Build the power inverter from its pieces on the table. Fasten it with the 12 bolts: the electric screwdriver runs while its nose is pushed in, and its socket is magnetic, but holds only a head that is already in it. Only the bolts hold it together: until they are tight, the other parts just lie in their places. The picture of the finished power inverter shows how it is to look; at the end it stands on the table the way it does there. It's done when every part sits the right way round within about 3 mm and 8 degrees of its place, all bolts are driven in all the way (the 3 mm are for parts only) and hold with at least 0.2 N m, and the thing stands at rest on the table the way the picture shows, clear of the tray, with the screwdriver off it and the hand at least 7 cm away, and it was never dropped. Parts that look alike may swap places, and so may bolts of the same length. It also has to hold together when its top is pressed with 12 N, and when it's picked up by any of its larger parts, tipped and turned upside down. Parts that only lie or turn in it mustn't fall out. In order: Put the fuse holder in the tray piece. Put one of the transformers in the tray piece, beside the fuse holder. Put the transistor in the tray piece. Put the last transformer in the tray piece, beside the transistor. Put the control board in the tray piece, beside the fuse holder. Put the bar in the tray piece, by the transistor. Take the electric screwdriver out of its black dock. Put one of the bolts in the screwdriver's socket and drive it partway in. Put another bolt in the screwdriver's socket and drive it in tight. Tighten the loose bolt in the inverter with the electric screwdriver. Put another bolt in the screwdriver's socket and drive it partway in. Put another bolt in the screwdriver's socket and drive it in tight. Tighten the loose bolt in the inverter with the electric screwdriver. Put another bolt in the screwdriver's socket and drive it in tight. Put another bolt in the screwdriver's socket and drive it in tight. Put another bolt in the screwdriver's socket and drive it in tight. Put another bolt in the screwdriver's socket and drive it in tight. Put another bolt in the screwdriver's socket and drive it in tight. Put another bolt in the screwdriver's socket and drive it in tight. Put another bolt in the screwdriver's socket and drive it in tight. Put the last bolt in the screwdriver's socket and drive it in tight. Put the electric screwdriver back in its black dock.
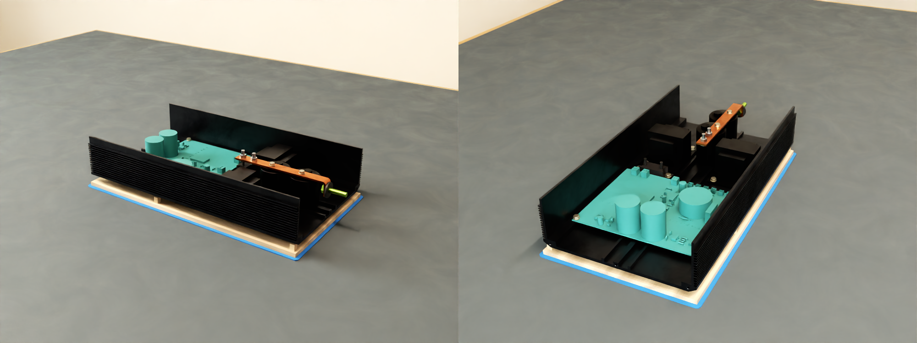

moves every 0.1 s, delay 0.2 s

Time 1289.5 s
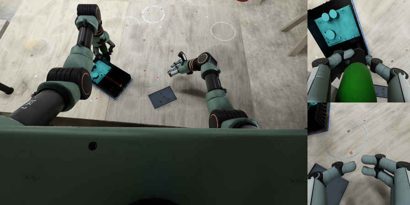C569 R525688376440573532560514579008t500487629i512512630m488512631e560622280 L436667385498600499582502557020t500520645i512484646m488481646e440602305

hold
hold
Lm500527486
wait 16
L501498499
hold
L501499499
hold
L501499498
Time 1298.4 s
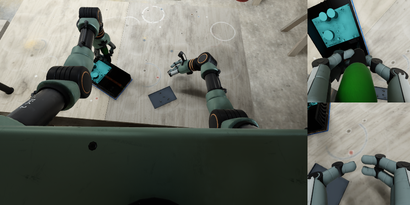C569 R525688376440573532560514579008t500487629i512512630m488512631e560622281 L436670385498600500582502557020t500519645i512484646m488481646e439602306

hold
hold
L500504497
hold
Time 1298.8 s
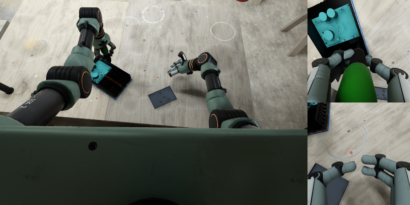C569 R525688376440573532560514579008t500487629i512512630m488512631e560622281 L436670386498600500582502557020t500519645i512484646m488481646e439601306

hold
L500504497
hold
hold
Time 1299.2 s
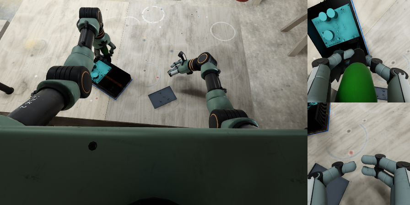C569 R525688376440573532560514579008t500487629i512512630m488512631e560622281 L436671386498600500582502557020t500519645i512484646m488481646e439601306

L500504497
hold
hold
L500504497
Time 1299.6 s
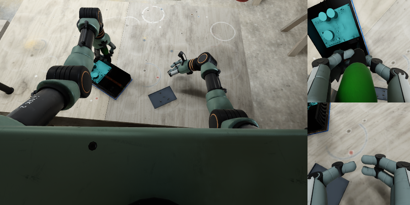C569 R525688376440573532560514579008t500487629i512512630m488512631e560622281 L436671386498600500582502557020t500519645i512484646m488481646e440601306

hold
L500505496
hold
L500504497
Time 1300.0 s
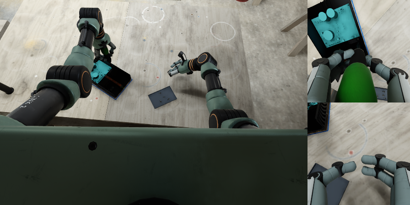C569 R525688376440573532560514579008t500487629i512512630m488512631e560622281 L436671386498600500582502557020t500519645i512484646m488481646e439601306

hold
hold
hold
L500505497
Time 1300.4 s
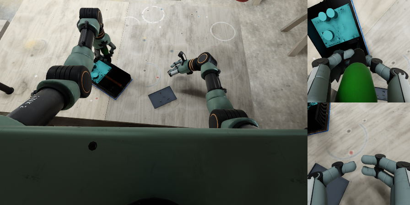C569 R525688376440573532560514579008t500487629i512512630m488512631e560622281 L436671386498600500582502557020t500519645i512484646m488481646e440601306

hold
hold
hold
hold
